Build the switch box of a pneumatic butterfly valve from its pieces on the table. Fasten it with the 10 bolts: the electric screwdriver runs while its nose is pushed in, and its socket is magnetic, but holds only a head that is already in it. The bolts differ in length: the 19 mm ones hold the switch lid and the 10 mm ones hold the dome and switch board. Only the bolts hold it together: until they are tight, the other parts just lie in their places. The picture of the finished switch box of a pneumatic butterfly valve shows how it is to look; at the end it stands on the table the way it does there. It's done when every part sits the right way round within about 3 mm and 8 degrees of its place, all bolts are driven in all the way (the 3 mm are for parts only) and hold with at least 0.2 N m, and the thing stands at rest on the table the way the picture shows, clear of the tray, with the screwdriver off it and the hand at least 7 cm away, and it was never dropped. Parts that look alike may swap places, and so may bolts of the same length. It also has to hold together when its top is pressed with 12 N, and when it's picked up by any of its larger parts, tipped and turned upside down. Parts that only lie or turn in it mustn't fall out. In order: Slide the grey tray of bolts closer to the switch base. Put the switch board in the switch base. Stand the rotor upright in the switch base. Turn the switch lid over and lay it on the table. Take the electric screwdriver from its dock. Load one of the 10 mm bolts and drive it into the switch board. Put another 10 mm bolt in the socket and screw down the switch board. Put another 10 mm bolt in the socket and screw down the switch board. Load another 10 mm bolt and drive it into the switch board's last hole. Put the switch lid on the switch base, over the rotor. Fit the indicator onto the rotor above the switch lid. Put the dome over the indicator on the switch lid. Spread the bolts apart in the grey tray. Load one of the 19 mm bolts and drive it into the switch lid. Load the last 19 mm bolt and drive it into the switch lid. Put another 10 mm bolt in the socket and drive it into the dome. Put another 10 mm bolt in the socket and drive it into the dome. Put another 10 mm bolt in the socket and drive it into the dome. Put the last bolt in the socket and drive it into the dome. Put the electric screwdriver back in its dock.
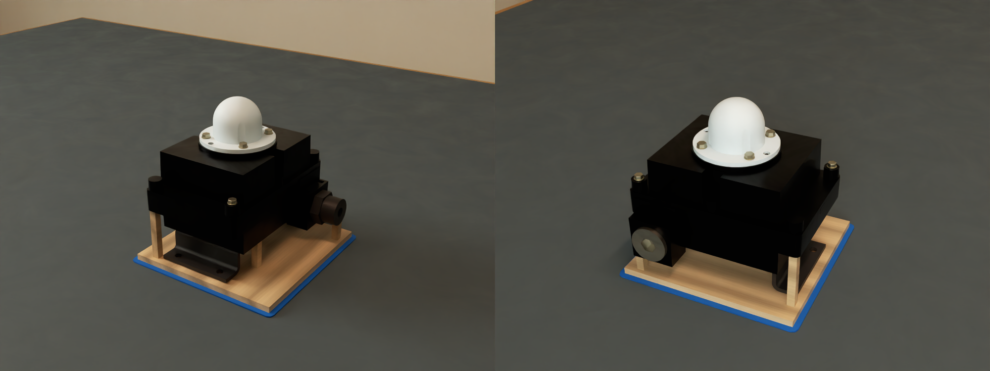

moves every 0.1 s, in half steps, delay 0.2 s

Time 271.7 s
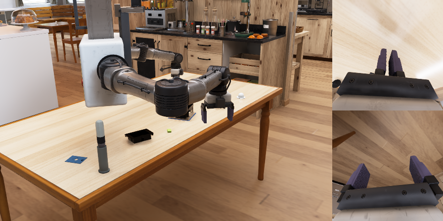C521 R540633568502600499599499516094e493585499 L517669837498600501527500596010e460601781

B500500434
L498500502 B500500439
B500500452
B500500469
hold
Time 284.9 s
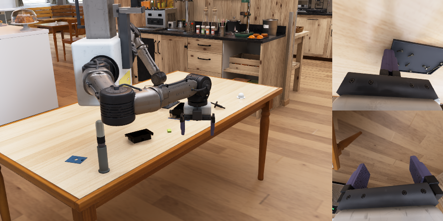C521 R520633541501600499600499491094e459585487 L480685764498600502550499586000e438571785

L522496513
hold
hold
hold
L498500500
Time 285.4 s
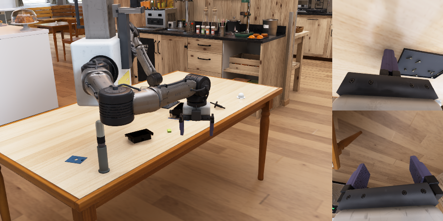C521 R520633540501600499600499491094e459585487 L479686763498600501550500587000e438571784

hold
R502500502
hold
hold
hold
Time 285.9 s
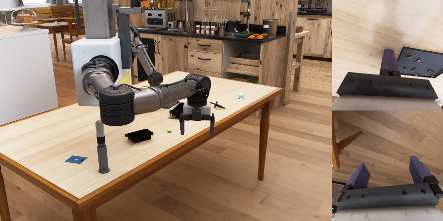C521 R520633540501600499600499491094e459585487 L479685763498600501550500587000e438571785

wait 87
L500500500500500500514
L500496500500500500510
L502490500
L506482502
L514472506
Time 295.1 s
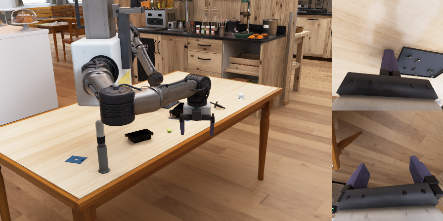C521 R520633540501600499600499491094e459585487 L479685763498600501550500587000e438571784

L522466509500502500500
L532462509e486490498
L530468509
L524478507
L512488506
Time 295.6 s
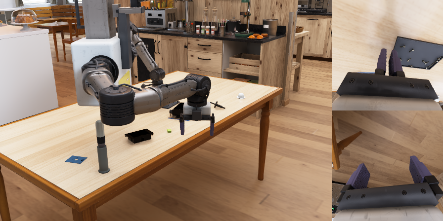C521 R520633541501600499600499491094e459585487 L483678765498600502551500586010e435567784

hold
hold
hold
hold
hold
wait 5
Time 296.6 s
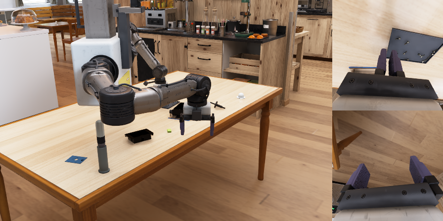C521 R520633541501600499600499491094e459585487 L486675766498600501551500586010e434567784

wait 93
L502504500
L502514500
L504526500
L504540500
L504544498
L504538500
L502526500
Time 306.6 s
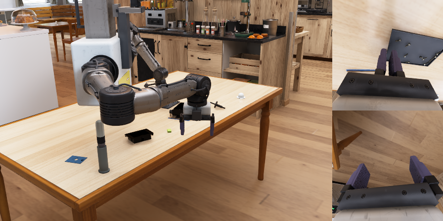C521 R520633541501600499600499491094e459585487 L487680766498600501551500586010e438570784

L502516502
L500508500
hold
hold
L500502500500500500497
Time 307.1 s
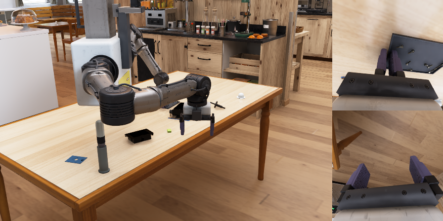C521 R520633541501600499600499491094e459585487 L487686766498600501551500586010e442574785

L500502500500500500506
hold
L500500500500500500506
L500500498500500500506
L500500500500500500506
L500500500500500500506
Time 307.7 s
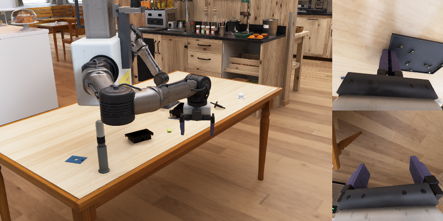C521 R520633541501600499600499491094e459585487 L487686766498600502551500586005e442574785

hold
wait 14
L498502498
L496502498
L492502496
L488502494
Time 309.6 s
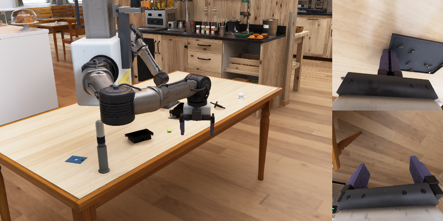C521 R520633541501600499600499491094e459585487 L487686766498600502551499586003e442574785

L482502491
L476502487
L470502487
L468502485
L466502485
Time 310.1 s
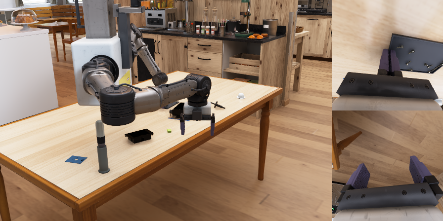C521 R520633541501600499600498491094e459585487 L485686765499600502552499586003e441573785

L466502485
L466502485
L466500485
L466500485
L468500487
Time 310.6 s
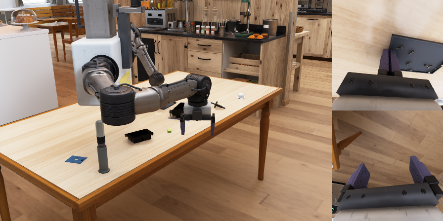C521 R520633541501600499600498491094e459585487 L480686763499600502552499585003e440572785

L472502489
L474502491
L472502489
L470502487e486498498
L470502487
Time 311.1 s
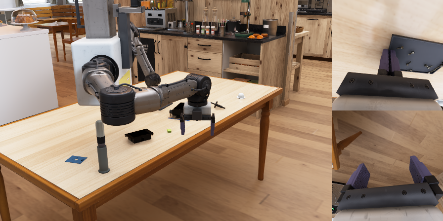C521 R520633541501600499600498491094e459585487 L474686760499600502552499585003e438570784

L472502489
L470502487
L472502487
L476502489
L480502493
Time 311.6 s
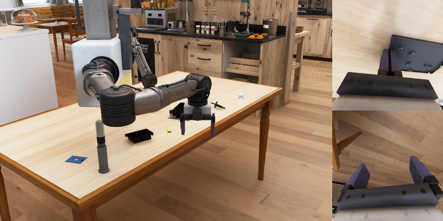C521 R520632541501600499600498491094e459586487 L470686758500600502552498585003e435570784

hold
hold
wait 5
L490502496500498502515
L490502496500498502507
hold
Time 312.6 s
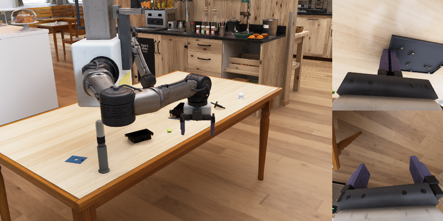C521 R520633541501600499600498491094e459586487 L468686758499600502552499586003e435569784

hold
L490502498
hold
hold
L498496500
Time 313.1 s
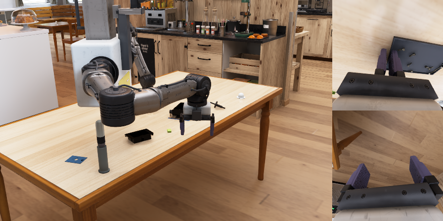C521 R520633541501600499600499491094e459586487 L467686757499600502551499586010e435569784

L500486502
L510472506
L518460513
L527452519e484464491
L533452523
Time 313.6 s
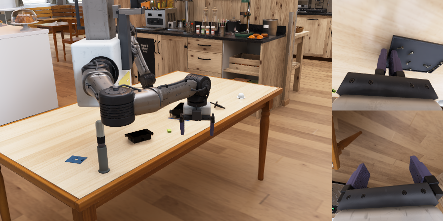C521 R520633540501600499600499491094e459586487 L468683758498600502551499586010e434567783

L529462519
L520476513
L510486504
hold
hold
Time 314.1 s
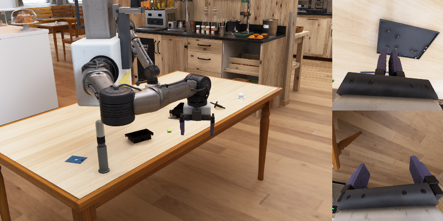C521 R520633541501600499600499491094e459585487 L474673762498600502551499586010e431559781

hold
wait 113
L500500502498500500505
L498498508500496500500
L493494520500492500500
L485486538500484500500
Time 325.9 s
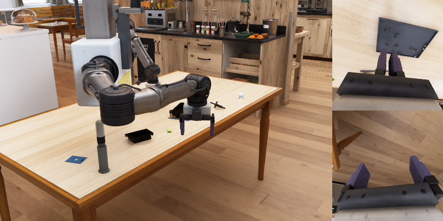C521 R520633540501600499600499491094e459585487 L475673763498600501550499586010e431559781

L478478557500476500500e472468485
L474476569500470500500
L472476569500468500500
L476482557500474500500
L485488540500482500500
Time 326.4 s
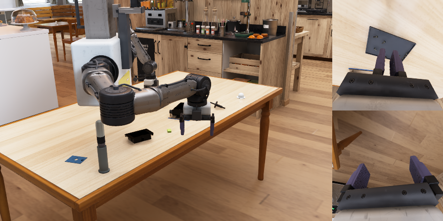C521 R520633541501600499600499491094e459585487 L470668775498600501534500594015e426553779

L491494522500490500500
hold
hold
hold
hold
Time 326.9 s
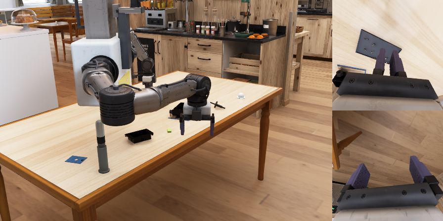C521 R520633541501600499600499491094e459585487 L466666783498600501522500597015e424549776

hold
R500500498 B500499501
B502498505
B506496512
B510494521
B514491528
B518487536
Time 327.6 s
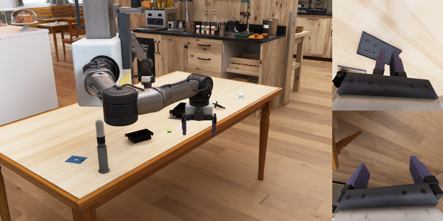C521 R523633541501600499600499493094e462585487 L464666782498600501521499598015e422549776

B521484542
B525481549
B528477555
L502500500 B531472562
B533468567
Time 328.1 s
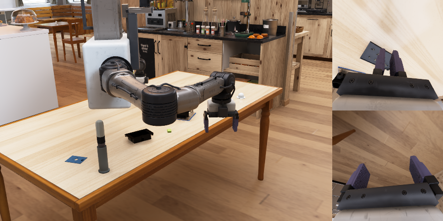C521 R548633549501600499600499509094e499585485 L451666777498600501504499600015e410549763

B535463572
B536458576
B537453580
B536448583
B534444586
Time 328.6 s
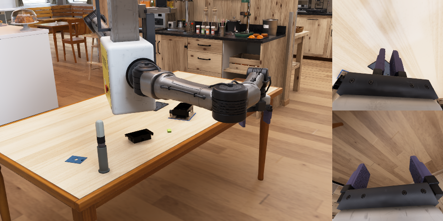C521 R584633563502600499594499535094e552585488 L431666758498600500478499598015e395549734

B532440588
B528437589
B524434590
R498500498 B521433590
B516433589
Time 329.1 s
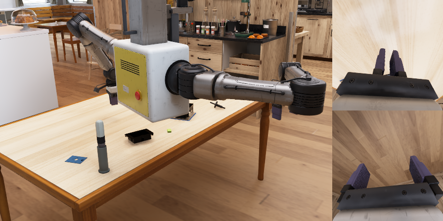C521 R615633580502600500581499559094e600585498 L414666725498600500452499588015e387549697

B511434587
B507435585
B503438582
B499441580
B496445576
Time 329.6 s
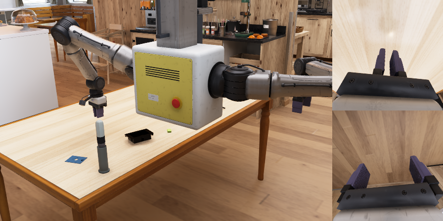C521 R637633598502600500558499581094e649585517 L402666675498600499428500569015e385549641

B493450571
B491456565
B491461560
B490466554
B490471548
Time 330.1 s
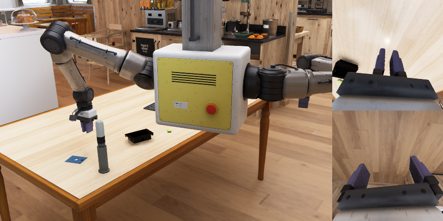C521 R645633613502600501536499593094e678585538 L397666627499600498412500548015e390549589

B491476541
B492481533
B493486526
B496490518
B498494511
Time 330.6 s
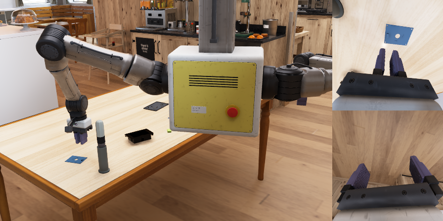C521 R644633621502600501521499598094e690585555 L397666596499600498406500534015e398549553

hold
hold
hold
hold
hold
